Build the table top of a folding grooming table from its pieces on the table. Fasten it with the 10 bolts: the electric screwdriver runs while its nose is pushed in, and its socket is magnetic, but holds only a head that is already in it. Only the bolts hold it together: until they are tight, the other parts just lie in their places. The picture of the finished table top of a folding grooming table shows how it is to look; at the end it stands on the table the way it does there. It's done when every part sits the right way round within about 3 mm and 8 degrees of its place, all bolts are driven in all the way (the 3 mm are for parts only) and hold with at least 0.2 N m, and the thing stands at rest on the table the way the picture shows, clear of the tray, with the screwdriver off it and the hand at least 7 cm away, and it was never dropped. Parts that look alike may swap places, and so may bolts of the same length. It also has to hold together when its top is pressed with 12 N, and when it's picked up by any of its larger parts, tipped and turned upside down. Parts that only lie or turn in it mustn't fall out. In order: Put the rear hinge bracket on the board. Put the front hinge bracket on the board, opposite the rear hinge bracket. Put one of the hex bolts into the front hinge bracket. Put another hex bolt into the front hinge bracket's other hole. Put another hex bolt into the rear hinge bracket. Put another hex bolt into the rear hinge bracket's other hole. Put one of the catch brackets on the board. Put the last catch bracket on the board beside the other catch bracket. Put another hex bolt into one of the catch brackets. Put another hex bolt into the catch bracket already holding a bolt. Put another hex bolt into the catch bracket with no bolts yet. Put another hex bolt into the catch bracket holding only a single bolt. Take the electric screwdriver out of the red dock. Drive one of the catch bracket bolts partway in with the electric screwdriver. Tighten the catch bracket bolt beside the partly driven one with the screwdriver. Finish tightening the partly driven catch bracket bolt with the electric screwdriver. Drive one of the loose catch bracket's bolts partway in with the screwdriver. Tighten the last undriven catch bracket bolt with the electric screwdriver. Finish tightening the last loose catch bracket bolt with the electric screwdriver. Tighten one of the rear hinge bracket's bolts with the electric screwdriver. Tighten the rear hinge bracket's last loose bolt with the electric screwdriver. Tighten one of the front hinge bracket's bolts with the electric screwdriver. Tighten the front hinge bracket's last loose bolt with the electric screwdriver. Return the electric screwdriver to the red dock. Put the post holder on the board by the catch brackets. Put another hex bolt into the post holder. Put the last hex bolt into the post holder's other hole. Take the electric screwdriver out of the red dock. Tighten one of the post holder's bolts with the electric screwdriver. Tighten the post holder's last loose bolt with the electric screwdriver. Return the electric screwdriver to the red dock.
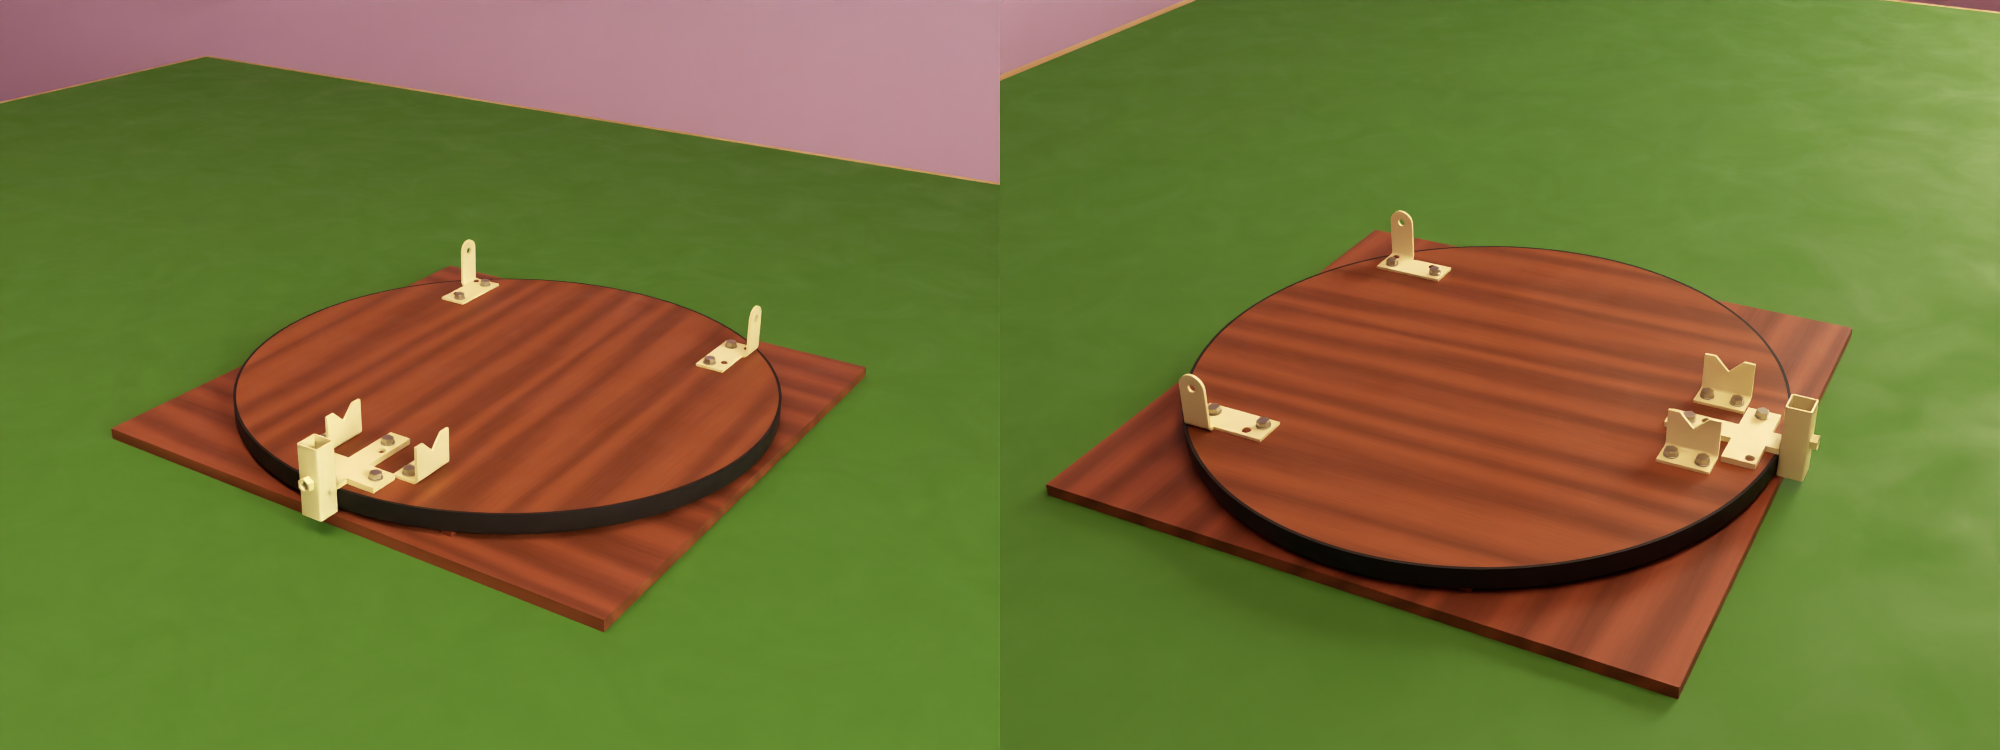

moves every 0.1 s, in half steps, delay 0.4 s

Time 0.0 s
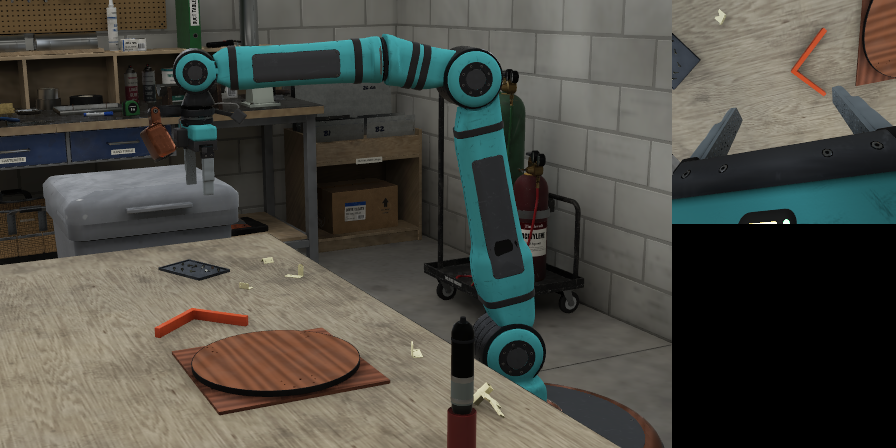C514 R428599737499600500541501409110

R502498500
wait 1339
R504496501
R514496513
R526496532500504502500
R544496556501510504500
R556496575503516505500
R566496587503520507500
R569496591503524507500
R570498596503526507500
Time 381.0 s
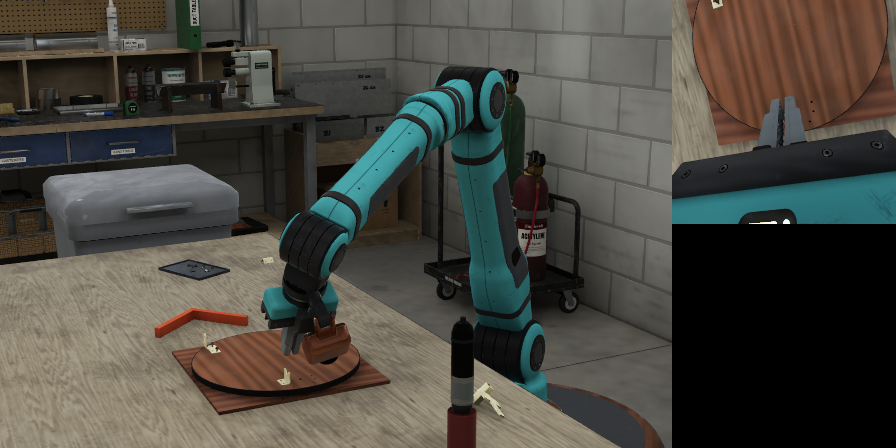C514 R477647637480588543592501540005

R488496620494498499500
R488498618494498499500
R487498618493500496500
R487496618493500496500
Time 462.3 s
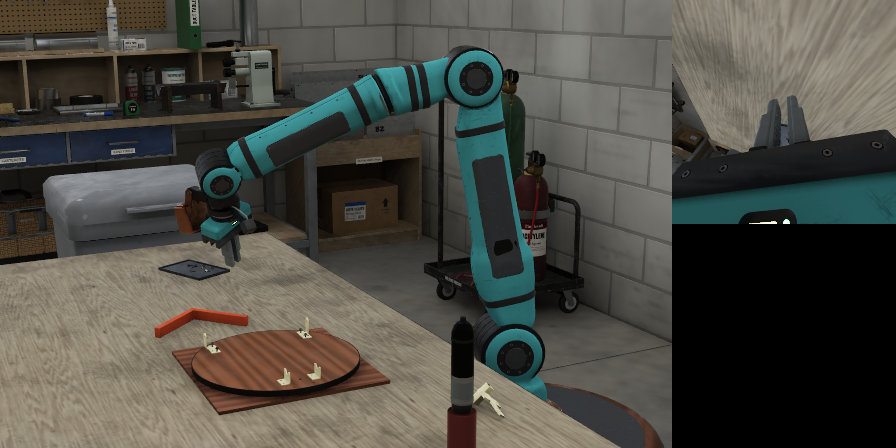C514 R439646772505591542440536429010

R471498574514534523500
R469500575516534524500
R470500578516532524500
R471496582516532524500
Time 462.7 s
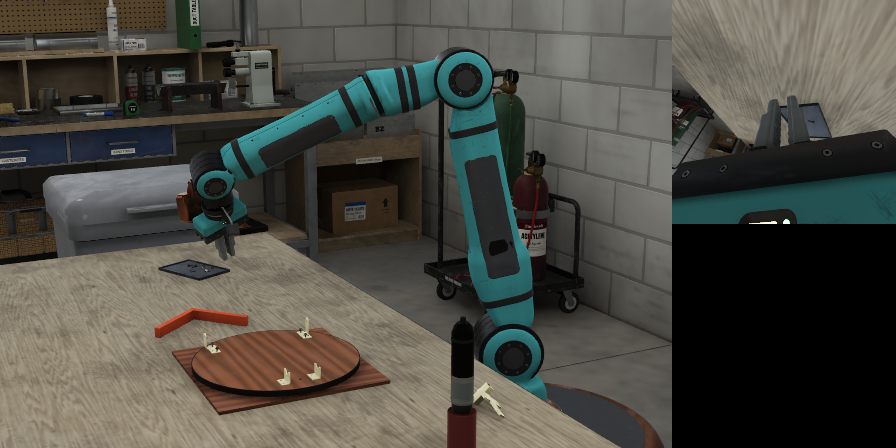C514 R434646786504587549421533449010

R470496586515532526500
R470502586515532526500
R474512580513530525500
R479528563514528523500
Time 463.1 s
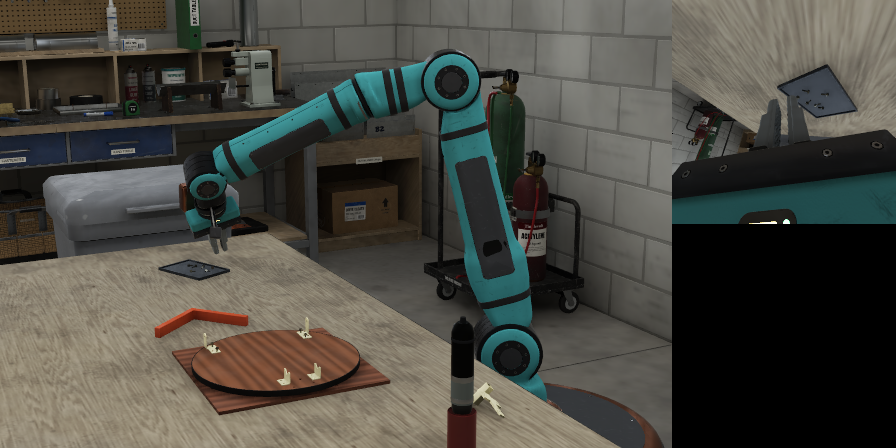C514 R429647798503584555409525468010

R487542544512524521500
R494544521509518518500
R498538508505512513500
R502520500
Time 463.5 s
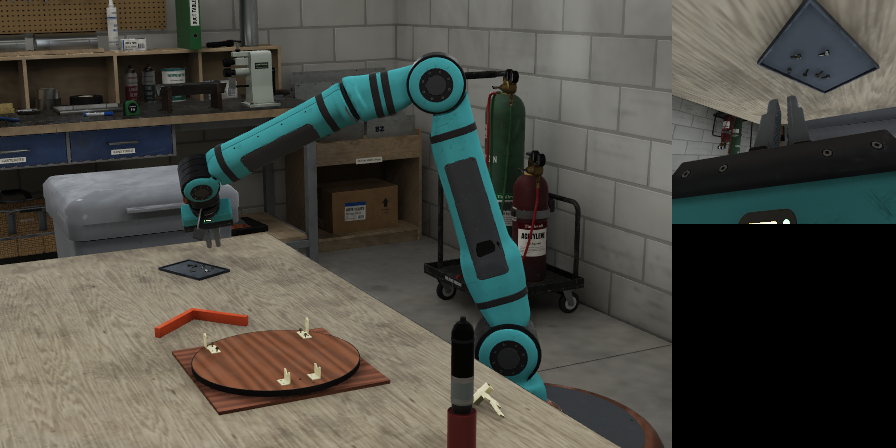C514 R424648814503579561401512489010

R502506498502502502500
hold
hold
hold
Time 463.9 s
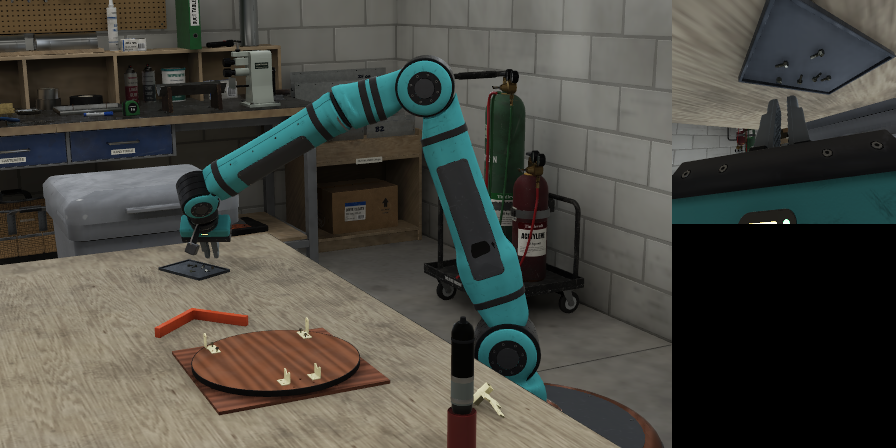C514 R422656820502576565400500503010

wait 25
R502500498506500499500
R502506498516500499500
R501512496529500500500
R501514496535500499500
R501514496535500499500
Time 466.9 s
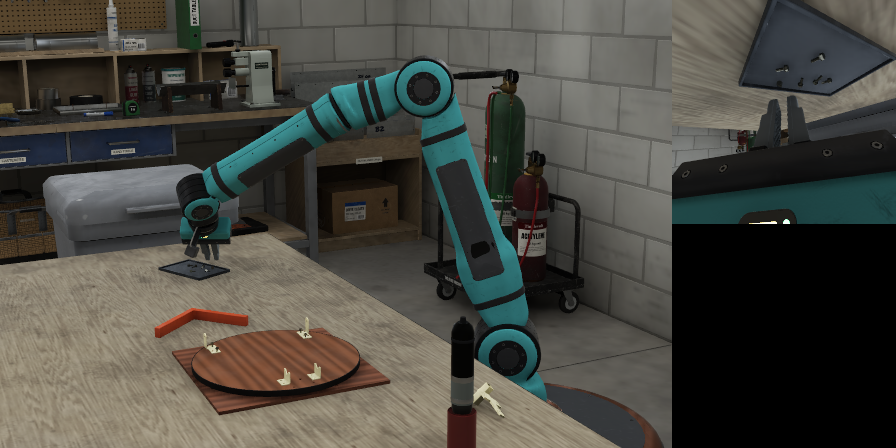C514 R422657820502575566400499504010

R500512498529500500500
R502510498520500500500
R502506500512500500500
hold
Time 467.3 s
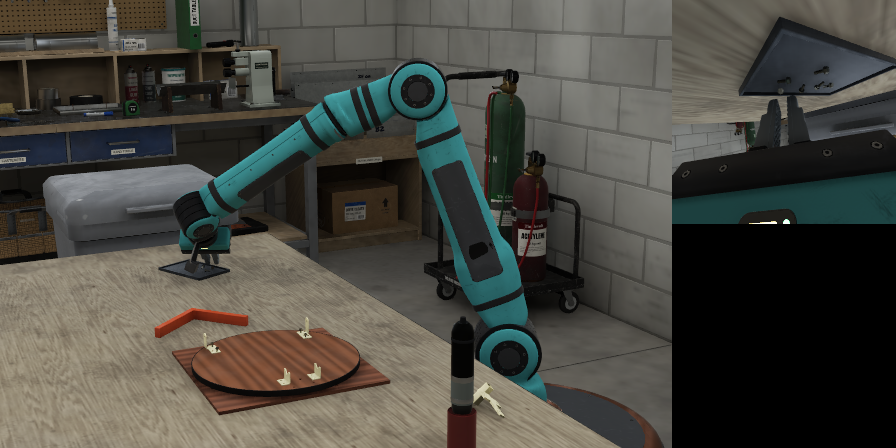C514 R422659820502565576400500504010

hold
R502496498500500500496
hold
R502496498500500500497
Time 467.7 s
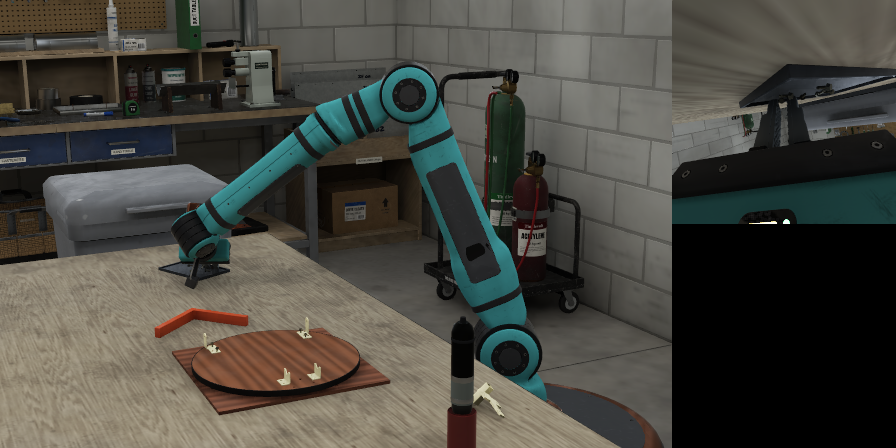C514 R421662819502553585400499503010

hold
hold
hold
hold
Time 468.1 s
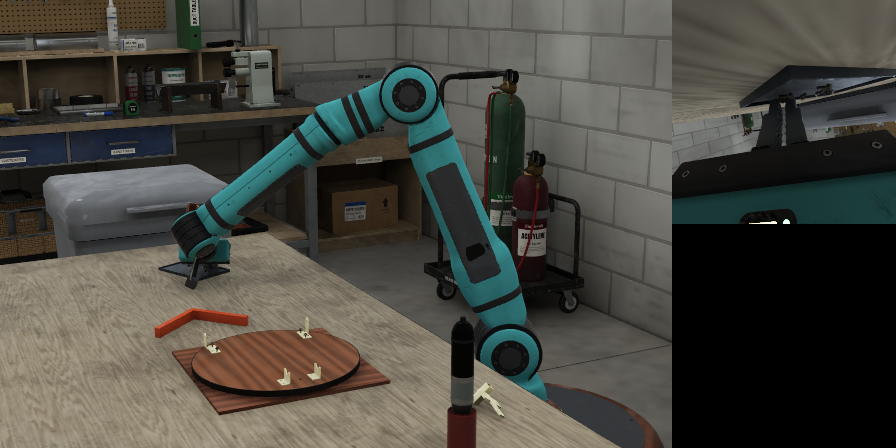C514 R421662819503553585400499503006

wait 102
R502488498
R505468493498500498500
R508446479495498493500
R515430454493494486500
R522434429488490479500
R529452406487486475500
R532472390483484472500
